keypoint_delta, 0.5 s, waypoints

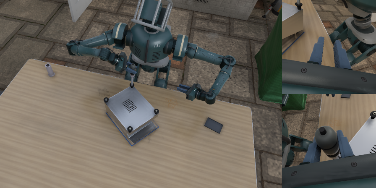R 17 1012 909, 85 53 -5, -6 0 -100, 32. L 319 1117 866, -78 27 57, 60 4 80, 22. Base. Camera 1332, 5 81 58, 100 -6 0

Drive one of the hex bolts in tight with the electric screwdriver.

R501506500498501468502501531 L500500500
